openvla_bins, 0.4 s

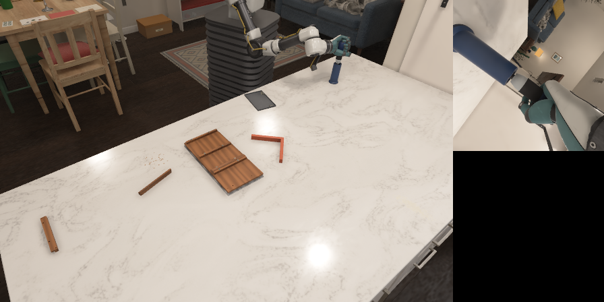R 612 -478 1503, 96 23 -14, 25 -59 77, 0, tips 35 61 104, 20 35 71, 5 34 70, -9 31 65, -23 37 54. Base. Camera 832, -1 -74 -67

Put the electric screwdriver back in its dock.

129 132 132 128 128 128 0 128 128 128 128 128 128 128 128 128 128 128 128 128 128 128 128 128 128
